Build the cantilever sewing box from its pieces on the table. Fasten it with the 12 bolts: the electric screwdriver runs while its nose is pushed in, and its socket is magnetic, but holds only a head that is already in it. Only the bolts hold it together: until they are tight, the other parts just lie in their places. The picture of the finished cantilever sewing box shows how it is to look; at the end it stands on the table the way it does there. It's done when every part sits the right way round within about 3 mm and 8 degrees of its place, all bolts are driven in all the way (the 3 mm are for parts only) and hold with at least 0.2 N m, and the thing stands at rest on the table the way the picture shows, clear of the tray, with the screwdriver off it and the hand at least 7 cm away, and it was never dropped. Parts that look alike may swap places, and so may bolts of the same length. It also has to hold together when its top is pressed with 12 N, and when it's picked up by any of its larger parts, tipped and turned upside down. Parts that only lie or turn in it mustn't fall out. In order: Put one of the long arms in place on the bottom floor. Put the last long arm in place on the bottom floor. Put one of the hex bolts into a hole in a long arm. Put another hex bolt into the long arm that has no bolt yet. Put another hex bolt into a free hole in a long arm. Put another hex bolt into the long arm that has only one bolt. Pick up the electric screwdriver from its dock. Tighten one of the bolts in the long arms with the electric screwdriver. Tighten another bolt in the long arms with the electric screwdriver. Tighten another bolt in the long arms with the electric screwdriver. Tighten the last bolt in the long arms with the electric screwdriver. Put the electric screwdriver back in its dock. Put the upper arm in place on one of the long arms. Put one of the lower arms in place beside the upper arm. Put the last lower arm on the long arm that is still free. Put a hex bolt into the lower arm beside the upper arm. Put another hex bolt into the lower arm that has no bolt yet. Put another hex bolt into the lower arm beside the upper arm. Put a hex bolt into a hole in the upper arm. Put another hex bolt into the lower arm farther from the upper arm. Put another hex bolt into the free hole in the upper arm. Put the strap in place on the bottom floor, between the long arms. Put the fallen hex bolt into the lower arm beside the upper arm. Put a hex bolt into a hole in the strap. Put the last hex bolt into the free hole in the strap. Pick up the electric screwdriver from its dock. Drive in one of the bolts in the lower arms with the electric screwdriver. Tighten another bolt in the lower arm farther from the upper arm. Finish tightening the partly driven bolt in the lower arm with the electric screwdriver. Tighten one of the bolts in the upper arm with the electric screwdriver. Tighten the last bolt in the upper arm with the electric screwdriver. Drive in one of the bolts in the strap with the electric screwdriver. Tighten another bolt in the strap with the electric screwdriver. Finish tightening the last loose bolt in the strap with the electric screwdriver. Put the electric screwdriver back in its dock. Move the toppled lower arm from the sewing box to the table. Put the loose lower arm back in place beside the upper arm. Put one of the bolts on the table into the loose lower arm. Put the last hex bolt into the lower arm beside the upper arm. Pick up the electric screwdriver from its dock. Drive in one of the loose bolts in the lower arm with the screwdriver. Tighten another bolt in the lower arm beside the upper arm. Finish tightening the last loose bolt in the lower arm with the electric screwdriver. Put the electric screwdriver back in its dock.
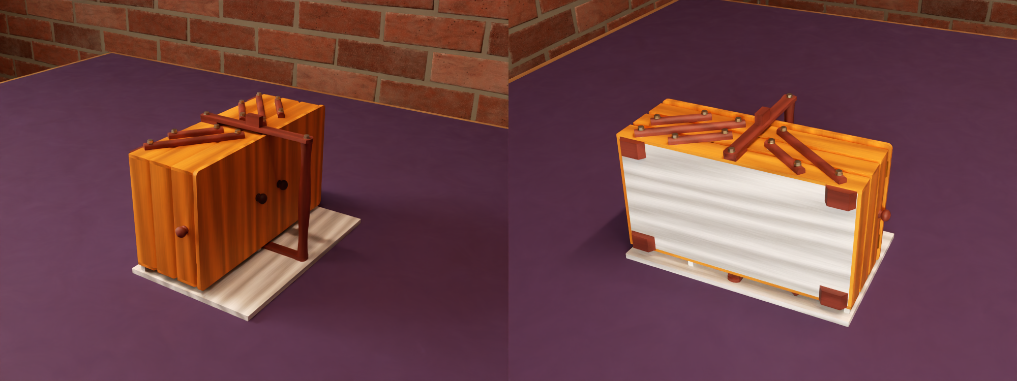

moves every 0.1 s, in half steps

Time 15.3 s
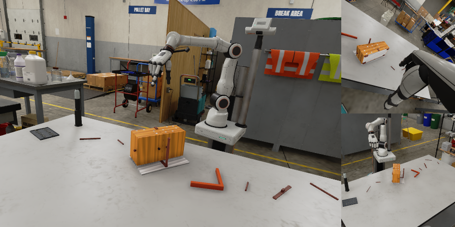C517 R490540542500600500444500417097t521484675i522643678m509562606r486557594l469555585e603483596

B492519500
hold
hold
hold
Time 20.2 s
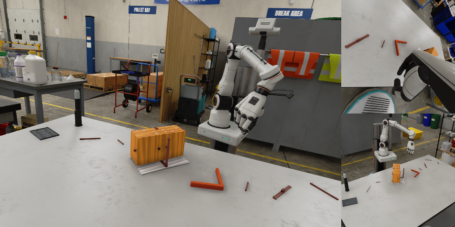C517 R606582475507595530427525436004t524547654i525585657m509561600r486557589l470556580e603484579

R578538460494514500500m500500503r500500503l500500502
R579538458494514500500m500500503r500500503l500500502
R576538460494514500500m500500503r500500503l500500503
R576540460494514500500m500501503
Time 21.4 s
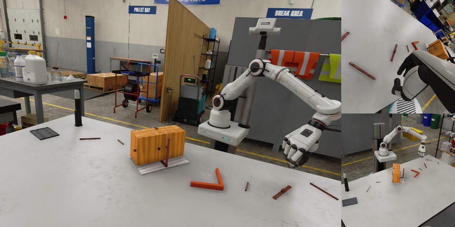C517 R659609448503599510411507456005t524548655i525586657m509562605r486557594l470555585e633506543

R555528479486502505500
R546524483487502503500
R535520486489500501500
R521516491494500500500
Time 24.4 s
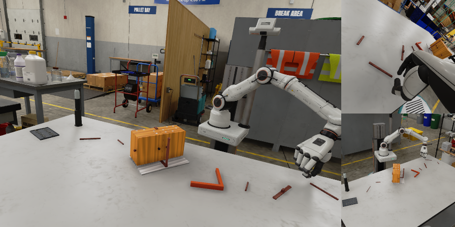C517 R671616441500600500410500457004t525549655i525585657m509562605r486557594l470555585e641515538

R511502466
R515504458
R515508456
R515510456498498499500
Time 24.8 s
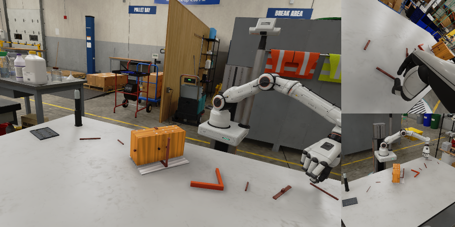C517 R674617433499600501410500457003t525549655i525585657m509562605r486557594l470555585e644524532

R511516464
R509518473
R506516483
R502514492
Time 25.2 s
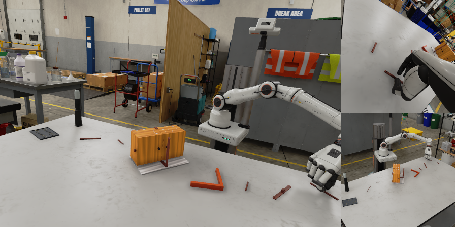C517 R676621426499600501410500456003t525549655i525585657m509562605r486557594l470555585e647533528

R501510498
R500508500
R499504502
hold
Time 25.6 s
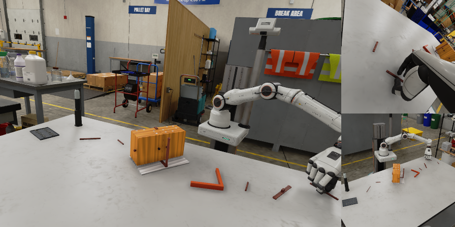C517 R677623425500600500410500456003t525549655i525585657m509562605r486557594l470555585e647534527

R499500502
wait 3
R499498502
R499496502i500499500
Rt500504500i501495500
R498496501
R498496501t500504500i501495500
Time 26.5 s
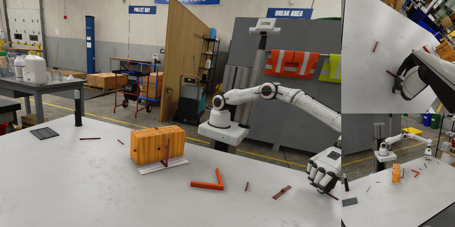C517 R677623425500600500410500456000t525552655i526581657m509562605r486557594l470555585e647534527

Rt500503500i501495500
Rt500503500i500495500
Rt500503500i500495500
Rt500499499i500499499
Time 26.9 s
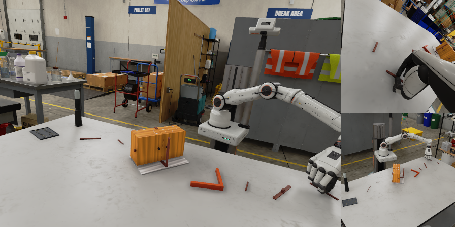C517 R676623425500600500410500456000t525554655i526577658m509562605r486557594l470555585e647534527

Rt500502498i500497497m500500498r500500498l500500498
Rm500500496r500500496l500500496
Ri500497499m500500495r500500496l501500496
Rm500500495r500500496l501501496
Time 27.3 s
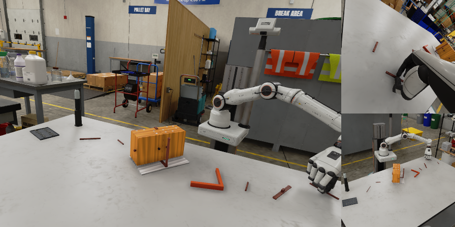C517 R676623425500600500410500456000t524553654i526576656m509562601r486557590l470555581e647534527

Rm500500496r500501496l501501497
Rm500500496l500501497
Rr499501497l500501498
Rr499502498
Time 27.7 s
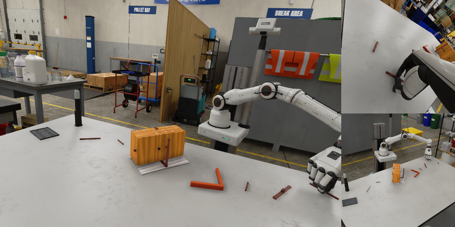C517 R676623425500600500410500456000t524553654i526576657m510562596r486558586l470557578e647534527

hold
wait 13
R499490502
R499476502
R490464499502496501500
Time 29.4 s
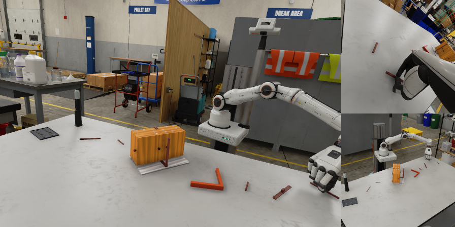C517 R677620425500600500410500456000t524553654i526576657m510562596r486559585l470557577e647533528

R470462494505488503500
R452462487511480507500
R439464486514474508500
R431466488515472506500
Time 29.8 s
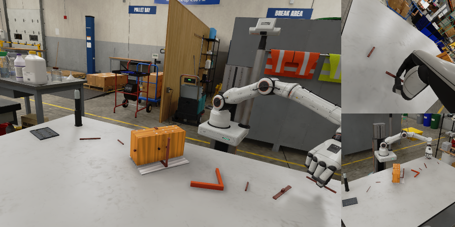C517 R667613423495600507417500444000t524553654i526576657m510562596r486559585l470557577e642527528

R427466494517472505500
R424464499518470503500
R421466502518470501500
R418468506519470499500
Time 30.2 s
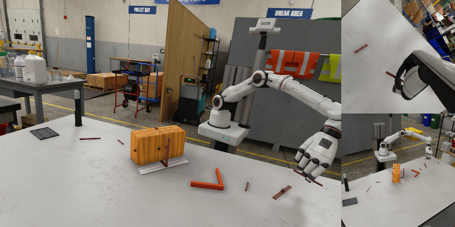C517 R650606423490598520432508427000t524553654i526576657m510562596r486559585l470557577e632518530

R421472511517470496500
R422470515518472494500
R421468517516472494500
R419468518515470491500
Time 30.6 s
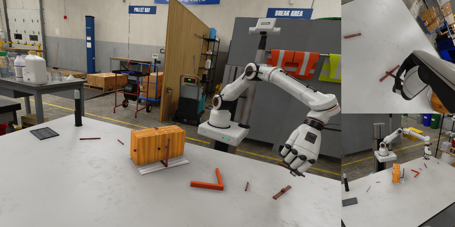C517 R633600426487594531451521415000t524553654i526576657m510562596r486559585l470557577e621509533

R416468522515470489500
R413468523513470489500
R411470525512470487500
R411470526510470486500
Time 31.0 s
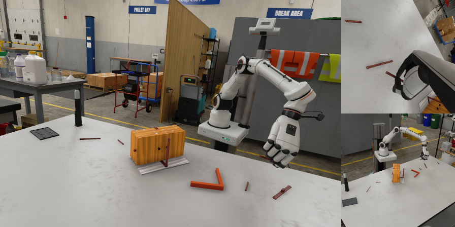C517 R614593431487592537475534409000t524553654i526576657m510562596r486559585l470557577e609502539

R406468527508470486500
R406466527504470485500
R408466528502470486500
R410468528501470488500
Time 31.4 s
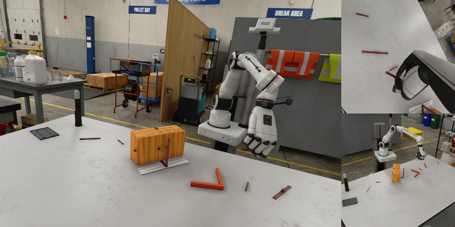C517 R594587436488592538501538408000t524553654i526576657m510562596r486559585l470557577e599497545

R410472530501472488500
R407474532499472487500
R409474532497470487500
R408476536495470488500
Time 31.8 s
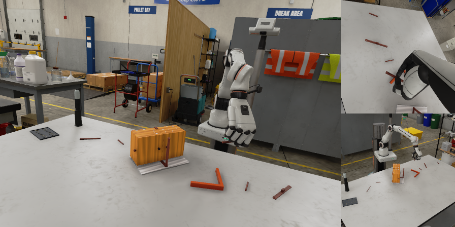C517 R574581442488593534526536410000t524553654i526576657m510562596r486559585l470557577e591495550

R408478538494470490500
R408478538494468490500
R408478538494468490500
R407484540494468490500
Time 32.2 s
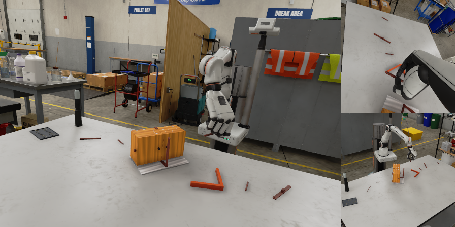C517 R554577450488596525549528418000t524553654i526576657m510562596r486559585l470557577e582495553

R406486544492468490500
R408490544492468492500
R412494545490468491500
R413498548490468489500
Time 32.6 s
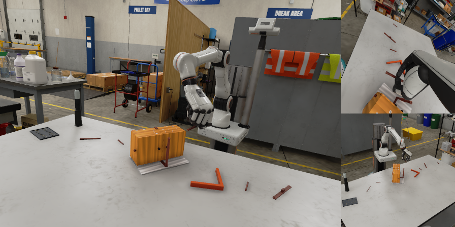C517 R534574459490599514570517431000t524553654i526576657m510562596r486559585l470557577e572497553

R415502550490468489500
R418506553490470489500
R427512551492474490500
R434516549494478492500
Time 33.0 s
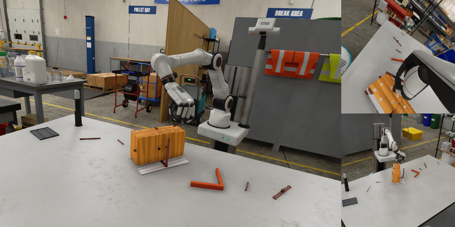C517 R518575468495600503584506446000t524553654i526576657m510562596r486559585l470557577e560503553

R448520542496482493500
R463524532500486494500
R483532516
R497528505
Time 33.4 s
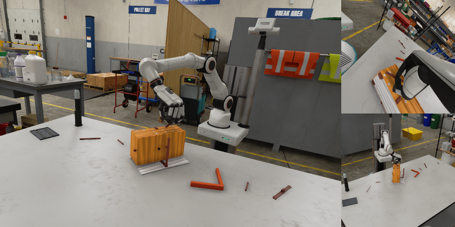C517 R508581475501600499590499457000t524553654i526576657m510562596r486559585l470557577e553508553

R501514502
hold
hold
hold
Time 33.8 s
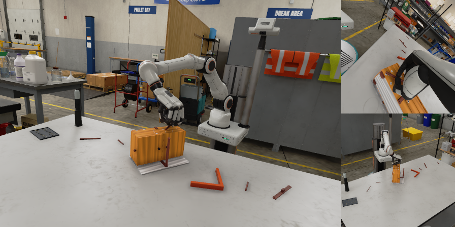C517 R508583476500600500590500457000t524553654i526576657m510562596r486559585l470557577e553508553

hold
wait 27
R502502501
R502508501
R502510501
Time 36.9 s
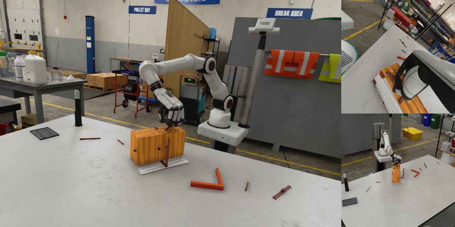C517 R508584475500600500590500457000t524553654i526576657m510562596r486559585l470557577e553509552

R502510501
R502510501
R502508501
hold
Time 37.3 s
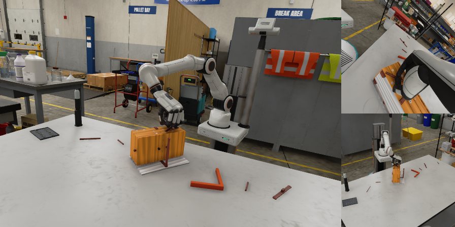C517 R508586475500600500590500457000t524553654i526576657m510562596r486559585l470557577e553509552

hold
hold
hold
hold
hold
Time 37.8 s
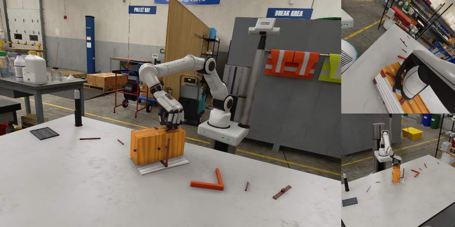C517 R508586475500600500590500457000t524553654i526576657m510562596r486559585l470557577e553509552

hold
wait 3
R501496502
R501494502
R499494502498502499500
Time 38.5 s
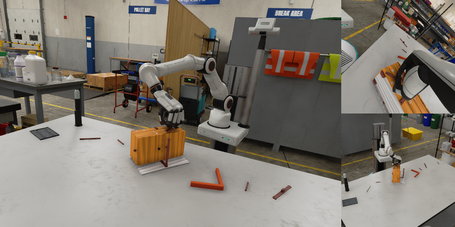C517 R508586475500600500590500456000t524553654i526576657m510562596r486559585l470557577e553509552

R499496502498506499500
R499500502500506500500
R499504502
hold
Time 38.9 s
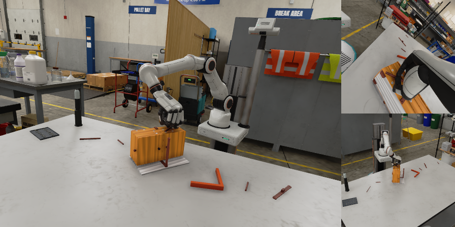C517 R508586475500600500589499454000t524553654i526576657m510562596r486559585l470557577e553508553

hold
hold
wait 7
R502500501
hold
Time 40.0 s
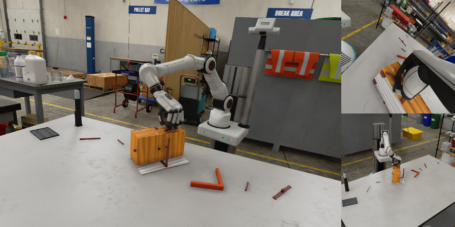C517 R508586475500600500589500454000t524553654i526576657m510562596r486559585l470557577e553508553

Rt500502499i500498499
R501500502t500501500i500499500
Rt500499500i500501500
Rt500498500i500502500
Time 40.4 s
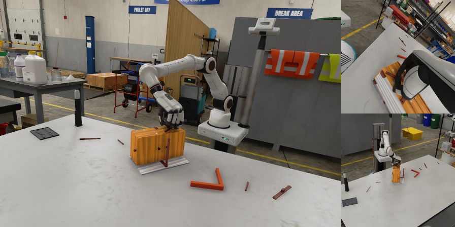C517 R508586475500600500589500454000t524553654i526576657m510562596r486559585l470557577e553508553

Rt500497500i500503500
Rt500497500i499504500
Rt500499500
Rt500501500i499503500
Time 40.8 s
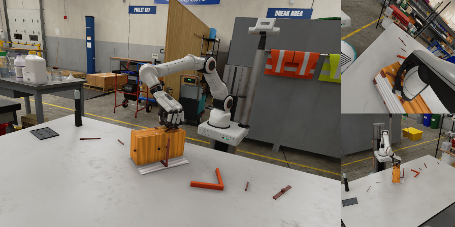C517 R508587475500600500589500454000t524550654i526580657m509562596r486559585l470557577e553508553

hold
R500492500
R500486500t500498500i499504500m500500502r500499502l500499502
R501478498m500499504r500498504
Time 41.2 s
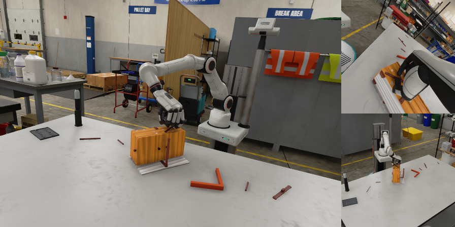C517 R508585475500600500589500454001t524550654i525583657m510562597r486558586l469557578e553508553

R498472493m499500507r500499506l500499502
R492474483m499500507r500499506l500500502
R488482476m500500503r500500503l501500502
R488490476i500499500m500501503r500500503l501500502
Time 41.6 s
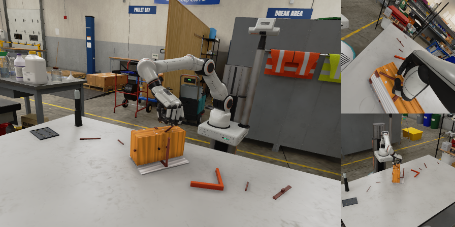C517 R506580472500600500589499454003t524549654i525586657m509561603r486557592l469556581e551511550

R492494483l501500502
R496498493l500500503
hold
hold
Rl501499501
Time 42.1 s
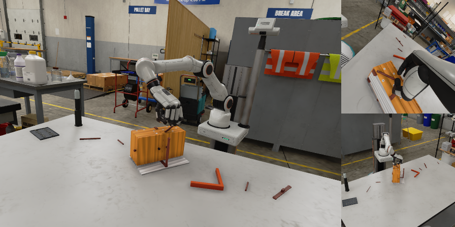C517 R505580469500600500589499454003t524549654i525585657m509562605r486557594l469556584e550514548

hold
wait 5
R507496496
R518496486
R529496476
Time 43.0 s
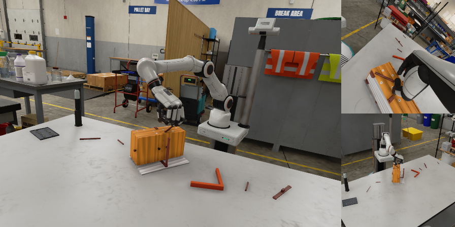C517 R507580467500600500589499454003t524549654i525585657m509562605r486557594l470555585e550514548

R537496470
R544494464
R550494459
R547494461
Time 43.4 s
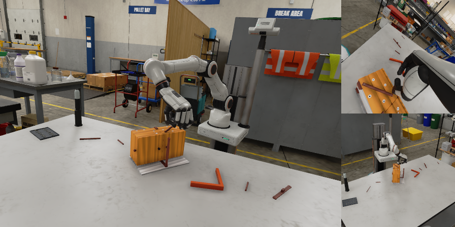C517 R516579459500600500589500454003t524549654i525585657m509562605r486557594l470555585e554513545

R541496467
R536496472
R531494477
R520496485
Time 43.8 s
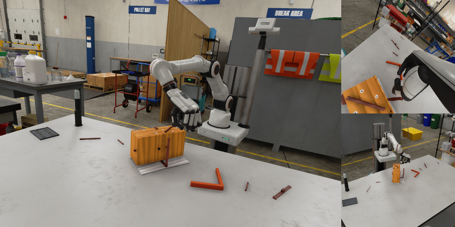C517 R524578452500600500589500454003t524549654i525585657m509562605r486557594l470555585e558513542

hold
hold
R499498502
hold
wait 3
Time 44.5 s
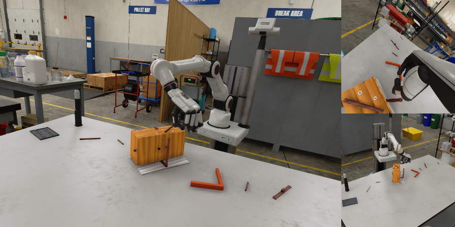C517 R525578452500600500589500454003t524549654i525585657m509562605r486557594l470555585e558513542

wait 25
R501494502
R501486502e500488500
R499472502e500472500
R499458502e500458500
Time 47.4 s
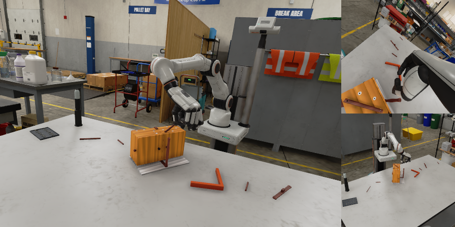C517 R525575452500600500589500454003t524549654i525585657m509562605r486557594l470555585e558510542

R499448502e500450500
R501440502e500442500
R501436502e501436498
R499438502e499432498
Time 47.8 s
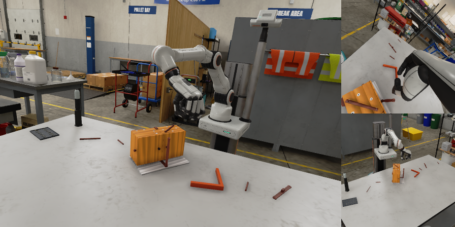C517 R525563452500600499589500453003t524549654i525585657m509562605r486557594l470555585e558499543

R500444500e497434495
R500452500e495436495
R500466500e495448495
R499482502e495464495
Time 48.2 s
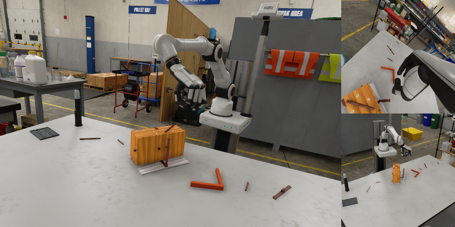C517 R525553452500600499588500453003t524549654i525585657m509562605r486557594l470555585e558489543

hold
hold
hold
hold
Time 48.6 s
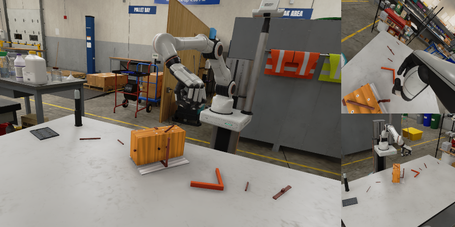C517 R525552452500600500589500454003t524549654i525585657m509562605r486557594l470555585e558486542

hold
hold
B501498500
B506491500
